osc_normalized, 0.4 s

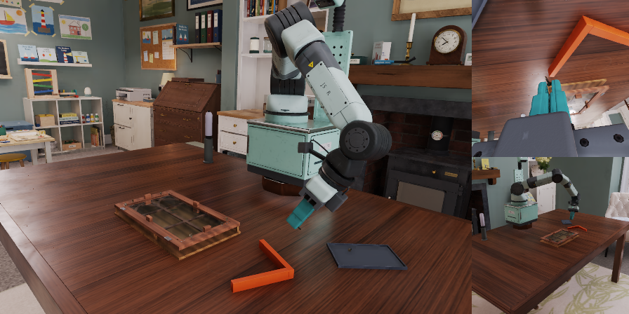R 387 291 94, 13 -52 -84, 99 16 5, 6. Camera 949 649 395, -70 -67 -25, -70 71 3

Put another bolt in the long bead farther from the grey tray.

[0.368, -0.413, 0.022, -0.385, -0.148, 0.159, 1.00]
